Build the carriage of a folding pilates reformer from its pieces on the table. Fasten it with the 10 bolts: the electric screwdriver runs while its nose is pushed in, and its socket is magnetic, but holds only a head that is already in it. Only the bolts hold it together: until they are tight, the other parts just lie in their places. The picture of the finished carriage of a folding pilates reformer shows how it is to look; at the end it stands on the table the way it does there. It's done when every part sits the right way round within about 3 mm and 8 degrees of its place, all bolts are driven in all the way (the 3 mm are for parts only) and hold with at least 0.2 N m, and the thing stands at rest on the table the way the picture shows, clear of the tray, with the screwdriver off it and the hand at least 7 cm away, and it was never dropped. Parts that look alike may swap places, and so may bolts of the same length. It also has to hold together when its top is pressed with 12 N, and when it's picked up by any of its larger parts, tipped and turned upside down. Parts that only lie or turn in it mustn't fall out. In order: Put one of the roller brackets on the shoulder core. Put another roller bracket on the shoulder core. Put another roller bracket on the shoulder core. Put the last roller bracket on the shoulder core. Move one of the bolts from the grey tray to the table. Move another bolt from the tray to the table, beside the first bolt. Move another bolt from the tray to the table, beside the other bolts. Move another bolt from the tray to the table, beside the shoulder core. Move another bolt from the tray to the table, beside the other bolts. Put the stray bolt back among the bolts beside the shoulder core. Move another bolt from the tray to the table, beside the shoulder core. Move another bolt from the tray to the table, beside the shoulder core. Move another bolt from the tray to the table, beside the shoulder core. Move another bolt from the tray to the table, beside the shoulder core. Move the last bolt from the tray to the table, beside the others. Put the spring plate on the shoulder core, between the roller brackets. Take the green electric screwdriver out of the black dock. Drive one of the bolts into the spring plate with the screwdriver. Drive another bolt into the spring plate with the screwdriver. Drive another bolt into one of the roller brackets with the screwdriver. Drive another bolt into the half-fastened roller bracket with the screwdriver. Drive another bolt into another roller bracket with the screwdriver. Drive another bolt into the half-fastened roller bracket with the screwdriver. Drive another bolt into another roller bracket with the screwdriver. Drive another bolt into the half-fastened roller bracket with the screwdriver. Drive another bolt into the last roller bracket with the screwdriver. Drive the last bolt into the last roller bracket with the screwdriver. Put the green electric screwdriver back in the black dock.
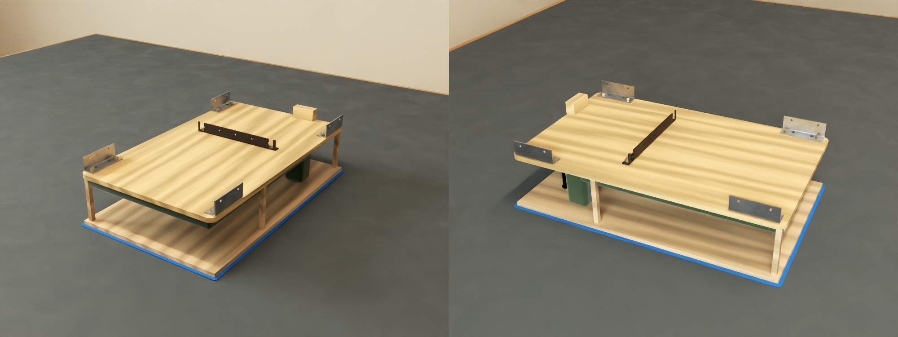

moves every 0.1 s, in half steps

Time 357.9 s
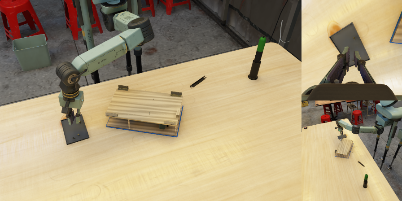C543 R411720463489599502599511491012e483652525

R496506490503454493500
R494506489505438491500
R494508487505426491500
R494508487503420491500
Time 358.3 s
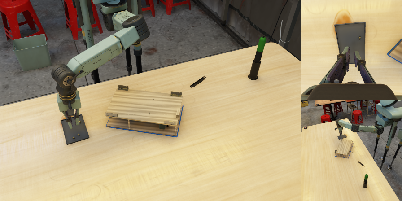C543 R410721461494600501593505536012e478650524

R494510487503418491500e474502490
R492508489501424492500e478510490
R492506491501438494500
R495504493499454494500
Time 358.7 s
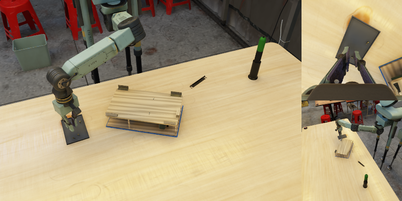C543 R408723459499600501564500577012e473650522

R497504494499468496500
R499502496500484498500
hold
R500500500
hold
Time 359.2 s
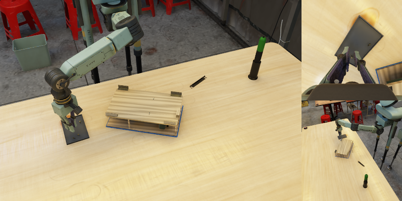C543 R408723458500600500556500583012e471649522

hold
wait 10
R502502500500498500500
R506506497500496500500
R511512494500492500500
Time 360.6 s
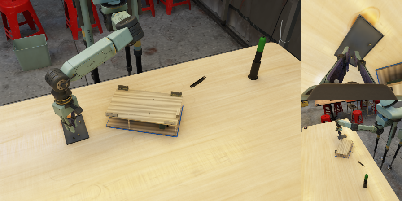C543 R409724458500600500554500584012e471650522

R517518491500490500500
R517524491500490500500
R516526489500490500500
R510524490500492500500
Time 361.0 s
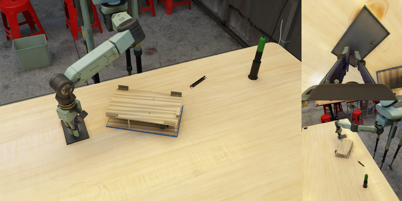C543 R412729456500600500548500588012e472652521

R505516495
R500512500
hold
R500504500
hold
R500502500500498500494
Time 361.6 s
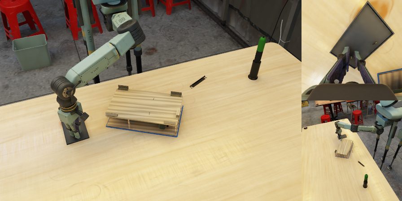C543 R412731455500600500547500588012e473653521

R500502500500498500494
R500502500500500500494
R500502500500502500493
hold
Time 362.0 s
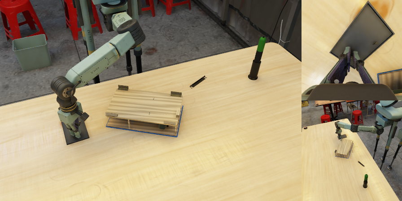C543 R412731455500600500547500588006e473653521

hold
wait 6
R500498500
R500492500
R504478501
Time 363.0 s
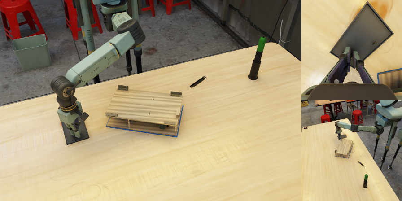C543 R412730456500600500547500588006e473653521

R509462505500504500500
R520448511500512500500
R536440522500518500500e542480521
R552434532502522500500e564490528
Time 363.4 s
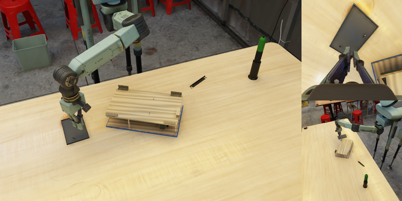C543 R418719459500600499555500584006e477648524

R563430538502526500500e572500532
R570436543502528500500
R575446546502530500500e572502545
R583456549502530500500e579514547
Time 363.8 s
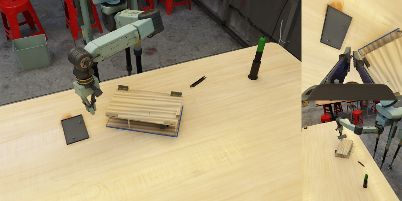C543 R433706468500600499571501570006e493647533

R590474550502530500500
R596488551502530500500
R599496556502530500500
R599502556502530500500
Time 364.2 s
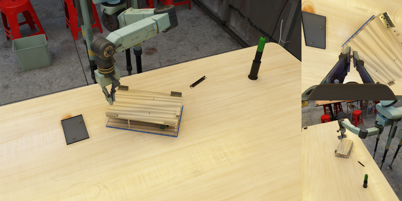C543 R452703479500600500584500554006e509649545

R598506554502530500500
R598504554502530500500
R601498556502530500500
R601496556502530500500
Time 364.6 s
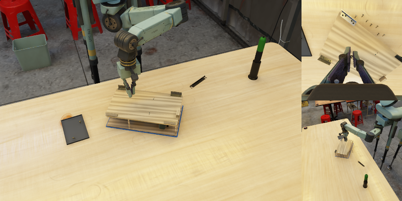C543 R473703490500600500594500534006e522651562

R603498560502530500500e544508592
R597500557500530500500
R596498555500530498500
R592504549502530498500
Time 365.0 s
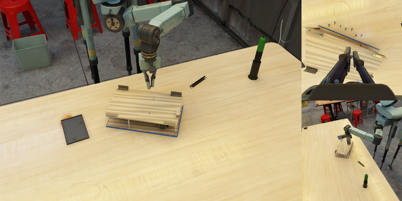C543 R493703502500600499599500513006e530654581

R580520543502530500500
R563540534502528500500
R545558527500528500500
R527570516500528500500
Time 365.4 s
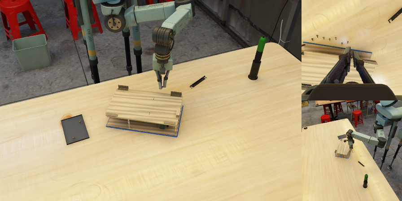C543 R505712508499600500600501493006e534661592

R511578506500526500500
R502572502500520498500
R500550500500512498500
R500528500500506500500
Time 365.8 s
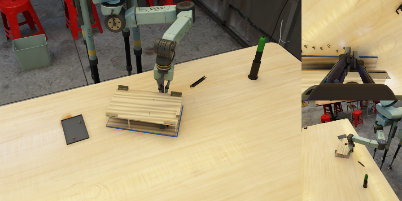C543 R506725509500600500598500480006e536668594

hold
hold
hold
R500500500
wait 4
R500502500
R500506500
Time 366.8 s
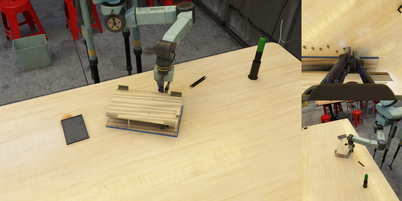C543 R506726509500600500598500480006e536669594

R500514500
R500520500
R500522500
R500518502
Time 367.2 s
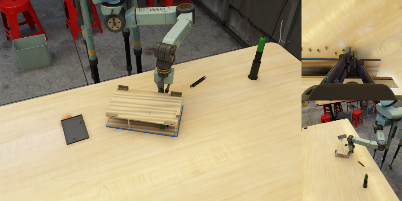C543 R506729509500600501598500480006e536671594

R502514502
R502508502
R502506500
hold
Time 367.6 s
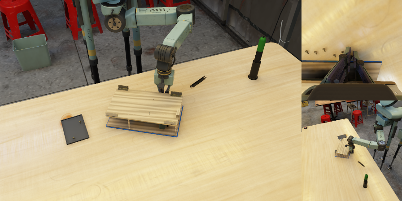C543 R506731509500600500598500480006e536672594

R500500500500502500514
R500500500500502500505
hold
hold
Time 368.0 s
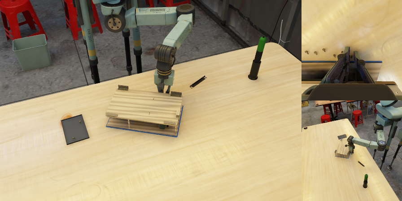C543 R506731509500600500598500479011e536672594

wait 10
R500496500
R500490502
R498474502500502500500
R496458503500506500500e498486500
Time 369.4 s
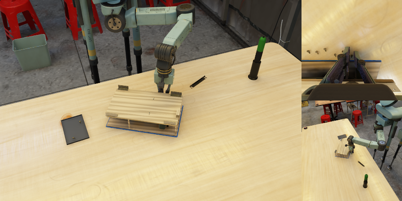C543 R506729509500600500598500478011e536671594

R500436500500510500500
R502420498500516500500
R495412493500522500500
R479416485500526500500
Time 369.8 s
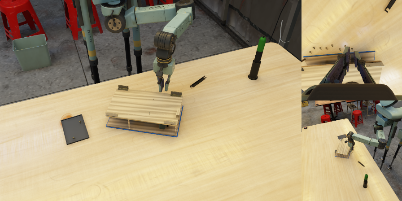C543 R506714509500600500595500468011e535664594

R461434474500526500500
R443456465500528500500
R425476452500528500500
R413492444502526500500
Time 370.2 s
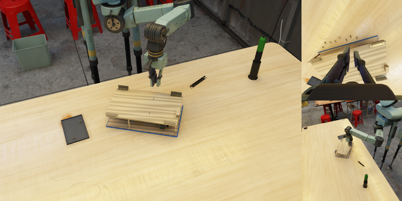C543 R495703502500600500587500450011e532659583

R404498439500528500500
R405504443500528500500
R407504443498526500500
R406506437498526500500
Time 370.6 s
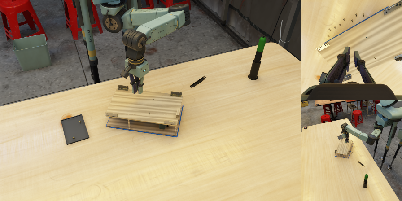C543 R476704490500600501576500434011e525657564

R405504431498528500500
R405502431500528500500
R404498435500528500500
R405498441498528500500
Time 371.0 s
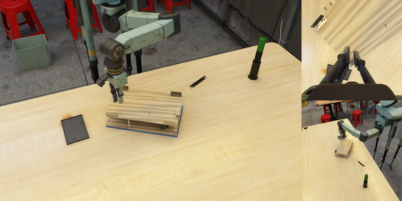C543 R456704476501600501561501421011e511657545

R407500445498526500500
R405500443498528500500
R410512446498528500500
R414526450498526502500
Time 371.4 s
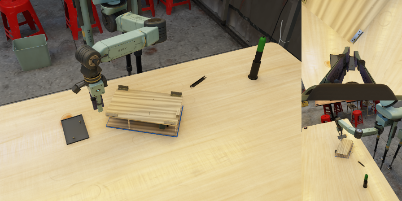C543 R437705465501600501544500410011e496657531

R421548453498526502500
R431562455498526500500
R441568461498526500500
R452562468498522500500
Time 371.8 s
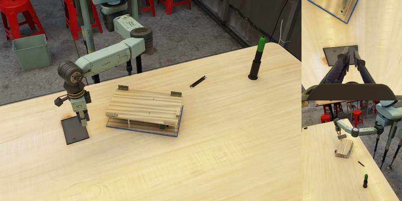C543 R421716456500600501527501404011e482663522

R466548477498516500500
R477532486498512500500
R488518492
hold
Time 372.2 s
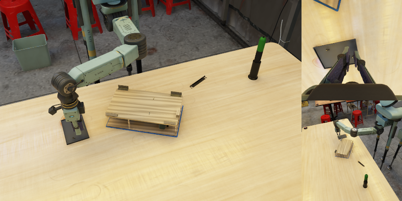C543 R416723452500600500517500402011e476667519

hold
hold
R500500500
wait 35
R500496500
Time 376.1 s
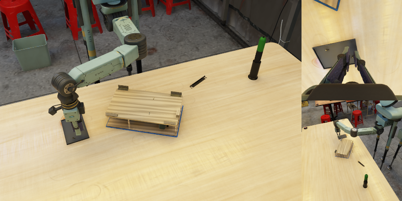C543 R416723452500600500518500402011e476668519

R500488500
R498478498
R498466498
R498456498
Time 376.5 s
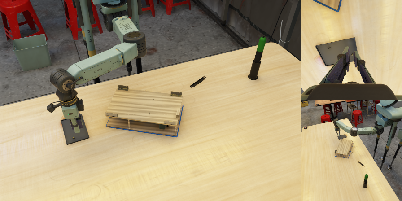C543 R416718452500600500518500402011e476666519

R498446498
R498446500
R498448500
R498460500
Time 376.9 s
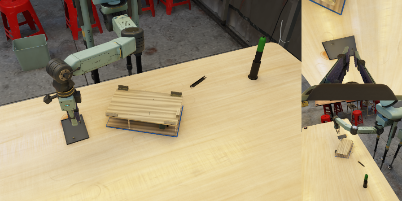C543 R415707452500600500518500402011e474660519

R498472500
R498486500
R500494500
hold
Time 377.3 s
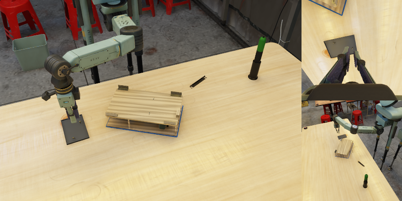C543 R415704452500600500518500402011e473658519

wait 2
B500501500
B500507500
B500516500
B500525500
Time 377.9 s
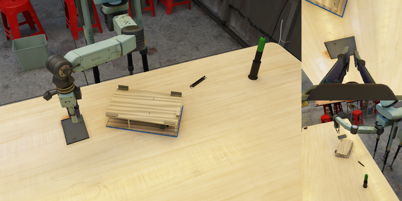C543 R416704452500600500518500402011e475658520

B500532500
B500535500
B500535500
B499530500
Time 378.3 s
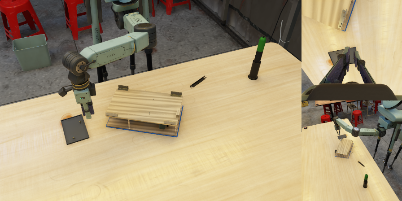C543 R431704457500600500518500402011e488658525

B499524500
B500514500
hold
hold
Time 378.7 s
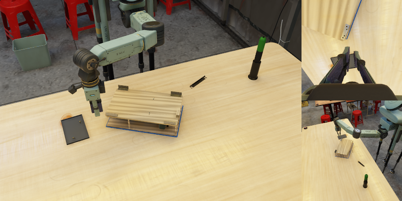C543 R437704460500600500518500402011e495658527

hold
hold
hold
hold
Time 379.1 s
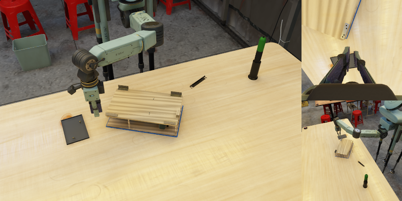C543 R437704460500600500518500402011e494658527

hold
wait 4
R495500497500502500500
R486502492500506500500
R473512486500514500500
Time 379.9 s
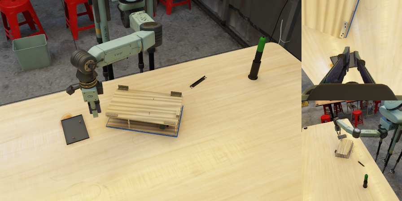C543 R435705458500600500515500401011e493658527

R460524480500520500500
R447540474500528500500
R436554472500534500500
R436562468498536500500
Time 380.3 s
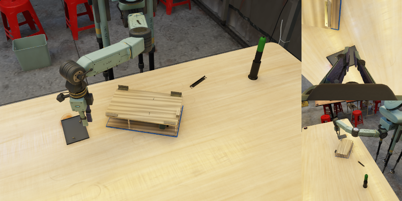C543 R424713453500600501494501400011e482663523

R442560467498534500500
R455550471498526500500
R468536481498518500500
R484520489498510500500
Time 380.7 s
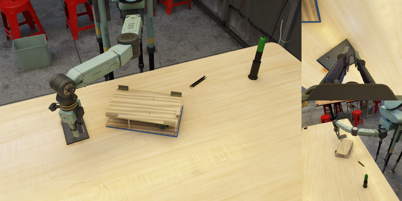C543 R416723448500600500477500403011e469668521

R493508495
R498502498
hold
hold
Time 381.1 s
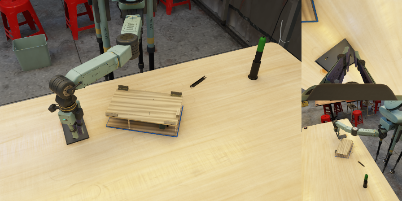C543 R415723448500600500477500403011e468669521

hold
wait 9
R494502501
R489506504
R481514507500498500500
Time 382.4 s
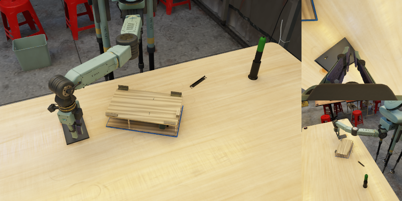C543 R414724448500600500477500403011e467669521

R475520508500496500500
R471522511500496500500
R475524510
R483522507500498500500
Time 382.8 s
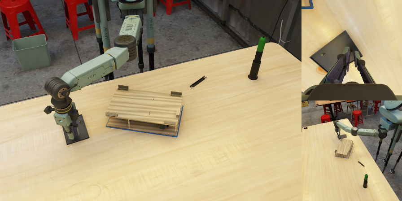C543 R409728450500600500479500402011e465671521

R490518504
R496510503
R500506502
R502504500
